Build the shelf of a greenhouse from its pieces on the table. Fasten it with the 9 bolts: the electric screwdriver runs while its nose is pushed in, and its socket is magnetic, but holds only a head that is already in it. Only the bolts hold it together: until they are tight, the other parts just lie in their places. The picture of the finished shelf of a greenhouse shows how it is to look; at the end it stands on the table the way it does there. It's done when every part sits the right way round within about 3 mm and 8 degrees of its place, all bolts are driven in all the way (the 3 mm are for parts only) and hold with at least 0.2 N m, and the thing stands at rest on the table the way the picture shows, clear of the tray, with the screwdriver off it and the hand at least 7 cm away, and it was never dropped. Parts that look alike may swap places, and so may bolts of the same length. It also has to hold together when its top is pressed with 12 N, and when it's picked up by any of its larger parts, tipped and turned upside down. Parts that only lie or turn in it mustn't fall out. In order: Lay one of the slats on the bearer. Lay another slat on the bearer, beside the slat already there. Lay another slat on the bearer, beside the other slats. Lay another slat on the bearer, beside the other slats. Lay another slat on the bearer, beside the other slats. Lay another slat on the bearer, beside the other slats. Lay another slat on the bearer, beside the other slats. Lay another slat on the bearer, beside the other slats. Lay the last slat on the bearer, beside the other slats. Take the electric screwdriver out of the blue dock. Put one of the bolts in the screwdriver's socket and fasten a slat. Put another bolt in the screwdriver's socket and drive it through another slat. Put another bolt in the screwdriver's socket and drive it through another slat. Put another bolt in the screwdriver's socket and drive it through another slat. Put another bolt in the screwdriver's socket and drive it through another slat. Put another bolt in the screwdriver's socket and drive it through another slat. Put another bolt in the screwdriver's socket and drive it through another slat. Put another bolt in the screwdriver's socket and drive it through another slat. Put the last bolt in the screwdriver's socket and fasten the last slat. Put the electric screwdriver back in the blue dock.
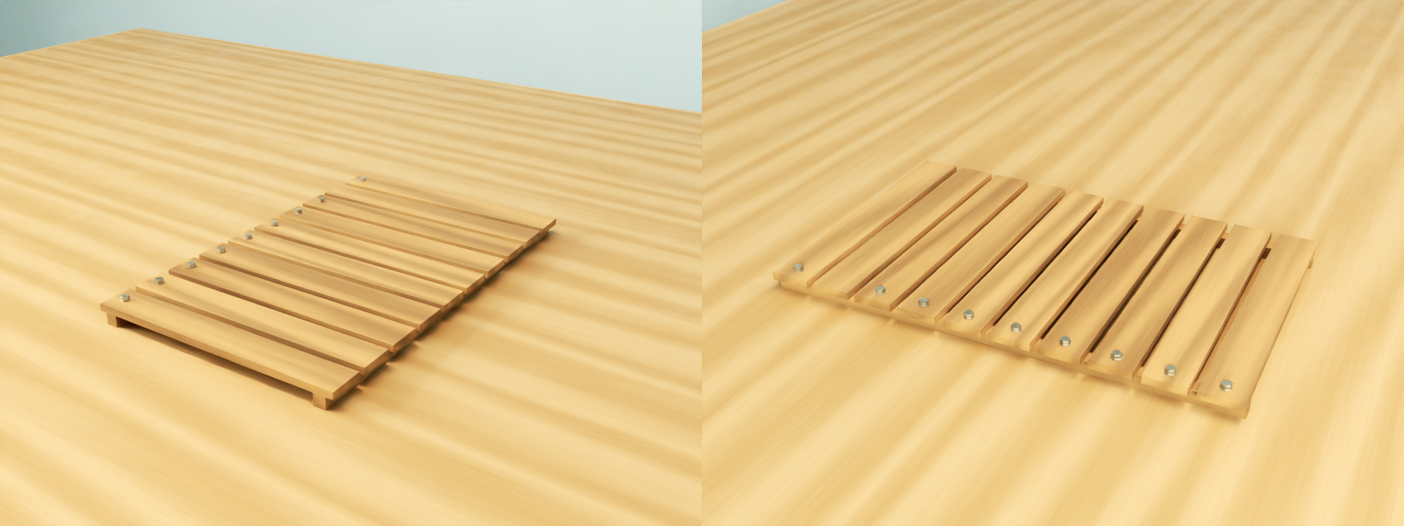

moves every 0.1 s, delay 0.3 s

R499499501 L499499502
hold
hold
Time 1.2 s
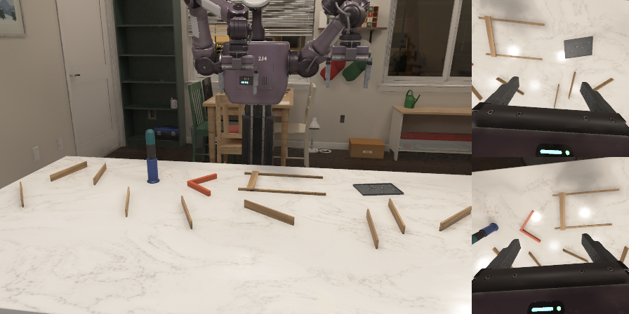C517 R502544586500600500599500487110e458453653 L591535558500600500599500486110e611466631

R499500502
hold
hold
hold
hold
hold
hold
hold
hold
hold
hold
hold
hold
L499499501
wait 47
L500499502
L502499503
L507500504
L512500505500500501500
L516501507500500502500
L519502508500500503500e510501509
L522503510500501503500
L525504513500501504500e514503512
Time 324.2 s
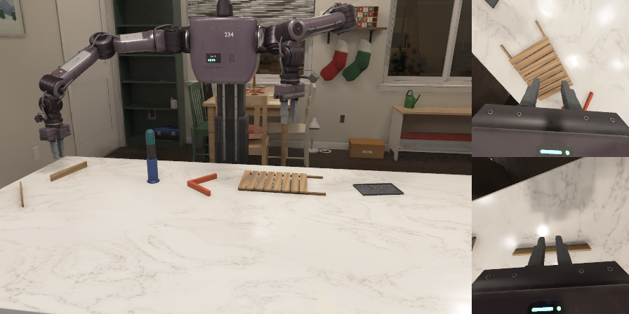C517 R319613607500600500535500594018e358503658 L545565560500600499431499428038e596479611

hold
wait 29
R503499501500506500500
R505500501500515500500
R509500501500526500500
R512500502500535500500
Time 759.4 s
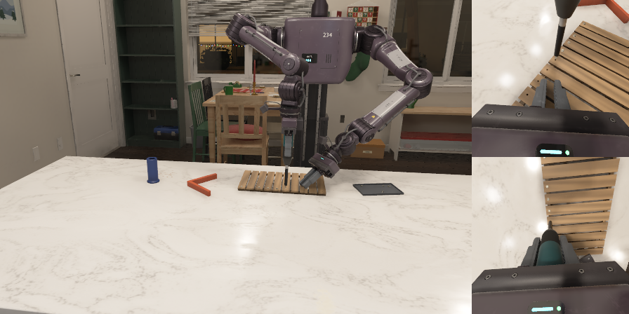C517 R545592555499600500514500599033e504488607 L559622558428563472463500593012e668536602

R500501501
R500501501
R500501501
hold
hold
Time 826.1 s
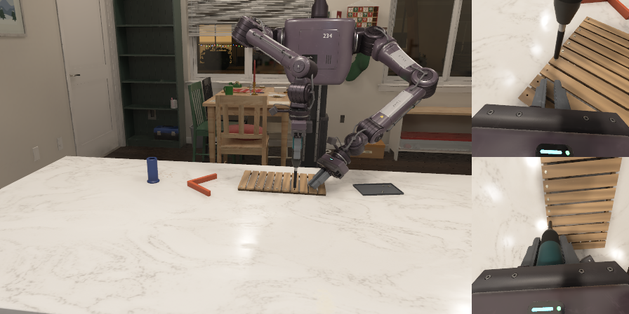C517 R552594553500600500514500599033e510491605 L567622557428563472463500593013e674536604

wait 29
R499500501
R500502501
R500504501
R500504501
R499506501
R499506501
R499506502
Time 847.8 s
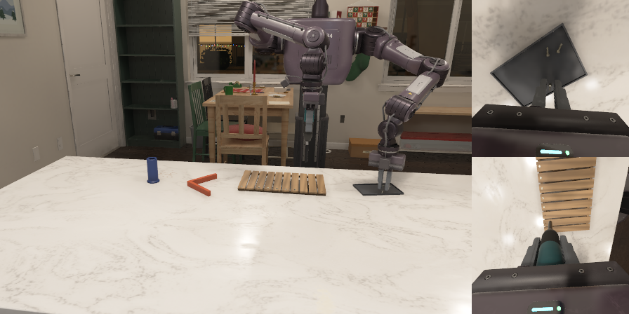C517 R561571557499600500514500599033e511478607 L631624557501600500585499448013e681526602

hold
L499501501
L499500501500501500497
L499499501500501500508
hold
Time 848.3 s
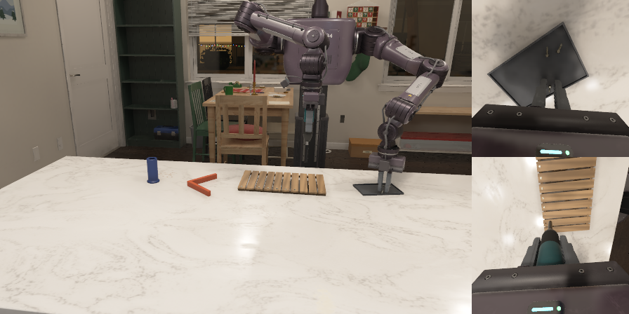C517 R561571557499600500514500599033e511478607 L631626556501600500585499448013e680527602

hold
L500499501500499500497
L500499501500499500497
hold
hold
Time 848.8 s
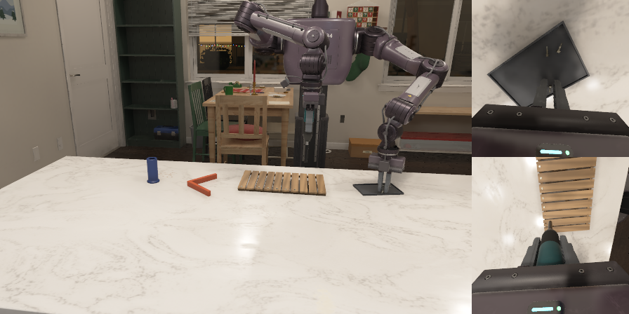C517 R561571557499600500514500599033e511478607 L631626556501600500585500447011e680527602

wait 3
L500499504
L501500507
L502500508
L502500508
L502500507
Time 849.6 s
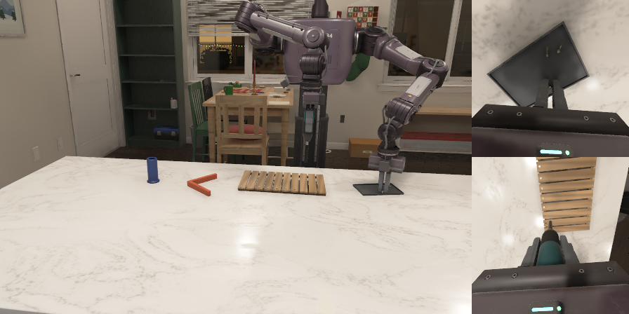C517 R561571557499600500514500599033e511478607 L631626556501600500585500448007e680527602

L502500508500500500503
hold
L500499503
hold
hold
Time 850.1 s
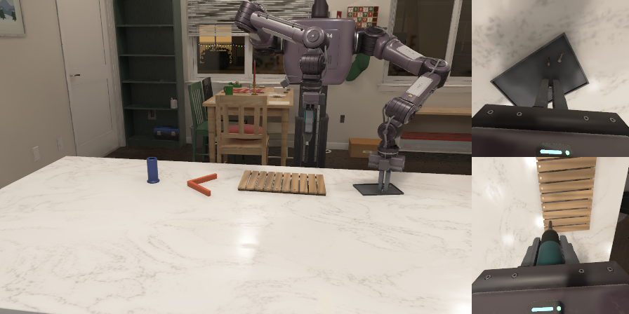C517 R561571557499600500514500599033e511478607 L632626560501600500585500448007e683527604

hold
hold
L498499499
L496499497
L495499495
L495499494
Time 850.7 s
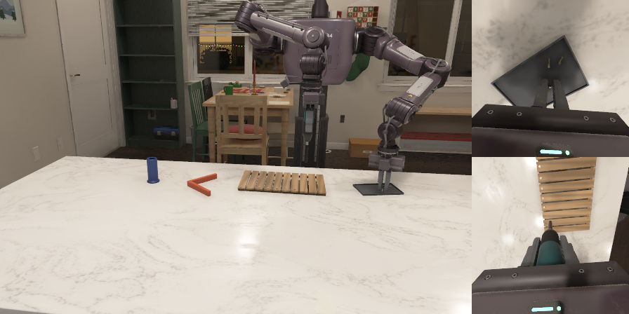C517 R561571557499600500514500599033e511478607 L632626560500600500585500448009e683527605

L495498495
L495499496
L497500497
L499501499
hold
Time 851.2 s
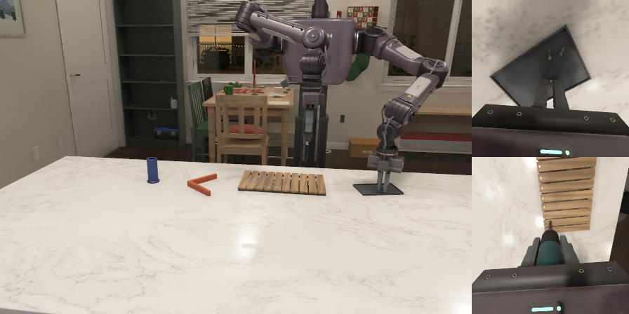C517 R561571557499600500514500599033e511478607 L630626557501600500585500448009e680527603

hold
L500500501500500500497
hold
hold
hold
L499500502500500500497
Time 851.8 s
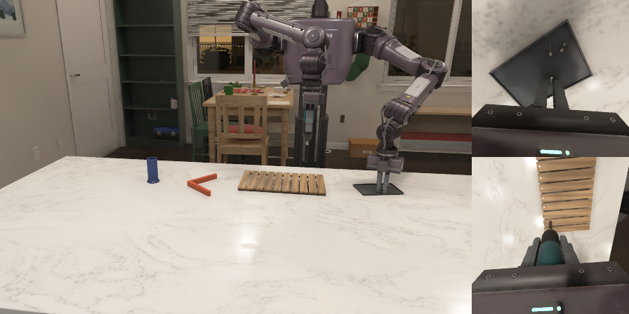C517 R561571557499600500514500599033e511478607 L629627556500600500585500448009e679528602

hold
hold
L499500502500501500508
hold
hold
hold
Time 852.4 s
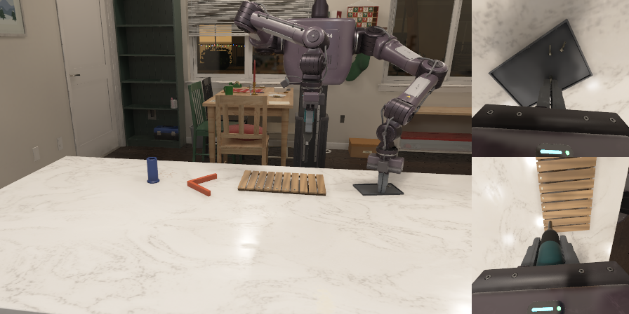C517 R561571557499600500514500599033e511478607 L629627556500600500585500448002e679528602

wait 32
L500498501
L499493501500501500500e498495497
L497486501499506500500
L493478502499516499500
L489473502500527500500
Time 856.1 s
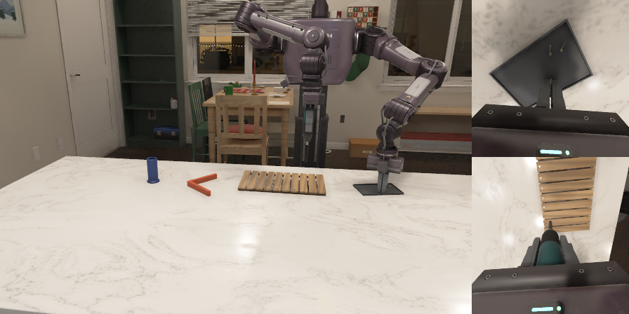C517 R561571557499600500514500599033e511478607 L629627556500600500585500447002e679528602

L485473502500539500500
L482477503500547500500
L480484503500550499500
L480490503500551498500e483489487
L481496503499550496500
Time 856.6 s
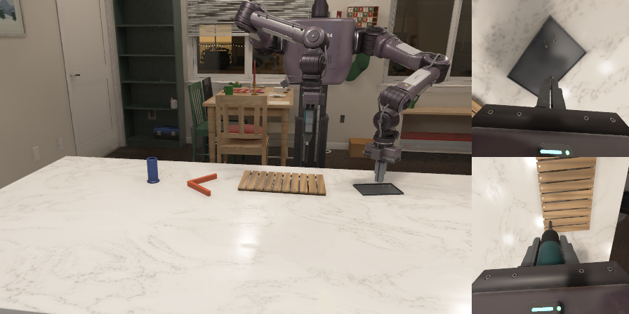C517 R561571557499600500514500599033e511478607 L625615556500600500557500418002e679522600

L483498502497549494500
L484499502494549490500
L484499500490548488500e476490490
L483498499487547488500
L482497499484547490500
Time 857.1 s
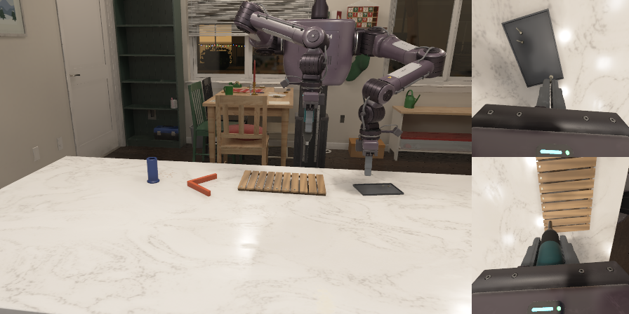C517 R561571557499600500514500599033e511478608 L616611557504600498475499403002e671516594

L481498499483547492500
L479497498482547495500e509489501
L478497499482545499500
L478497500484543502500
L479498501486540505500e520482505
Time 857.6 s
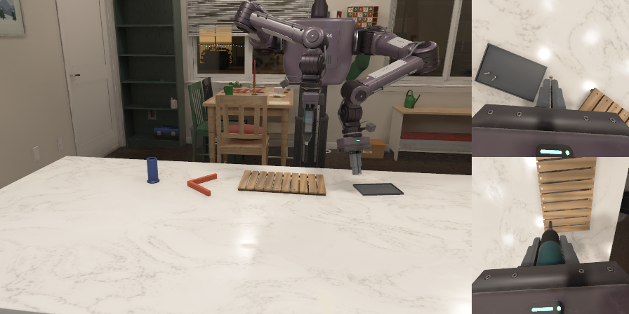C517 R561571557500600500514500599033e511478607 L605610556509593464404497471002e665511590

L479497502487538507500
L477496503487539510500e514493505
Re502500499 L476495504488543513500e522511511
L472494507487543516500e525530517
L469492507485537522500e516543517
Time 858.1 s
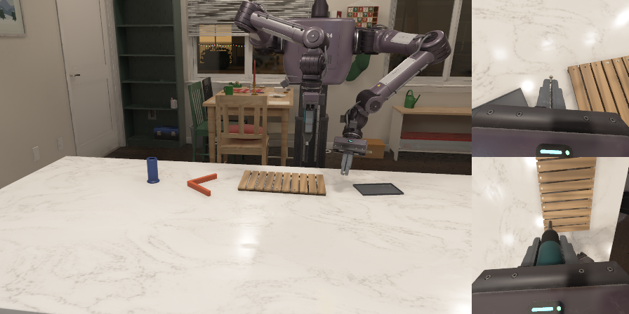C517 R561571557499600500514500599033e511478607 L593610556469578446412498548002e674503593

L465495508485528528500e500554514
L460495505486516532500
L460498503489507530500
L466502502493503522500
L475503500496501513500
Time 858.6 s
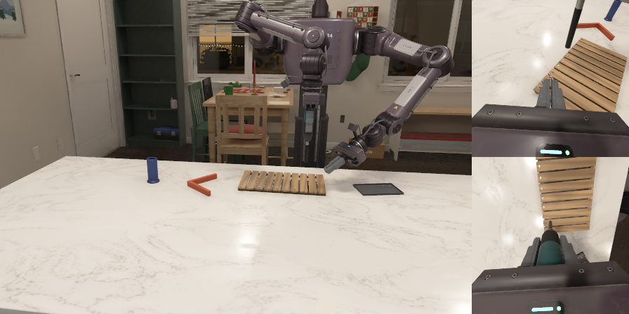C517 R562571557499600500514500599033e511478607 L579608558420551467461498592002e681519600

L485501499499499506500
L493500499500499502500
L497500500
hold
hold
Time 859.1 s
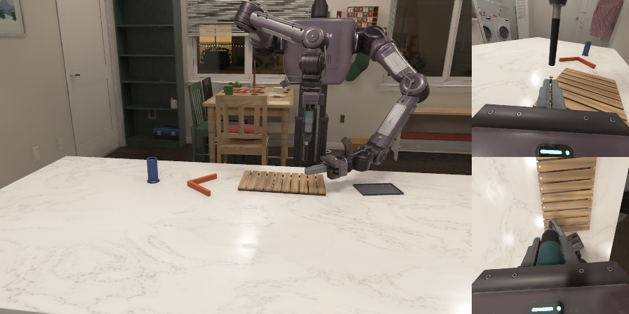C517 R561571557500600500514500599033e511478607 L561608557405510471471500596002e667541604

hold
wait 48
R500500501
R500502501500500499500
R499504501
R498504502
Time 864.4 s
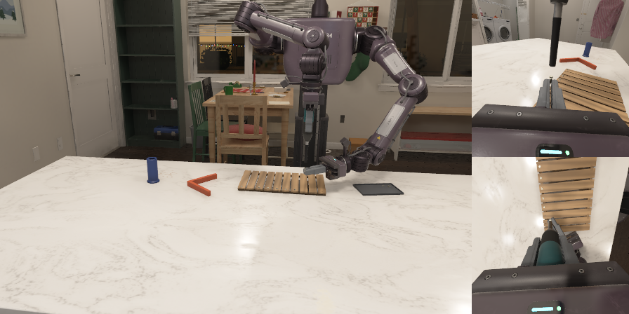C517 R561571557499600500514500599033e511478607 L560609557405510471471500596002e666542604

R499504502
R500503502
R500501501 L500498501
R500500501
R500501502
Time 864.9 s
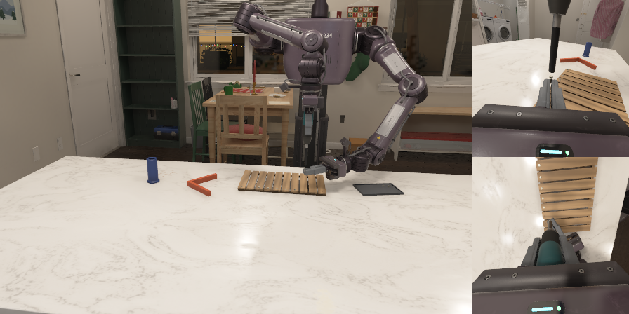C517 R561574557500600500514500599033e511479607 L560609557405510471471500596002e666542604

hold
R499500502
R499500502
hold
R500500501
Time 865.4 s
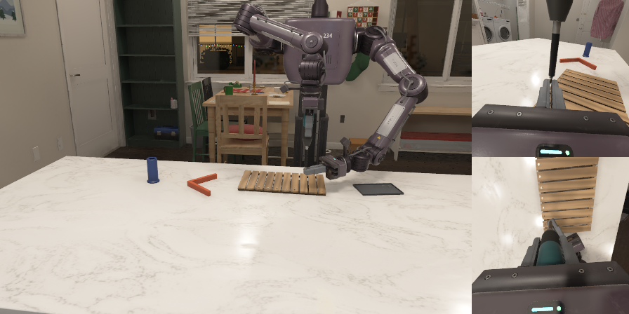C517 R561575557500600500514500599033e511480607 L561608557405510471471500596002e666541604

hold
hold
hold
hold
hold
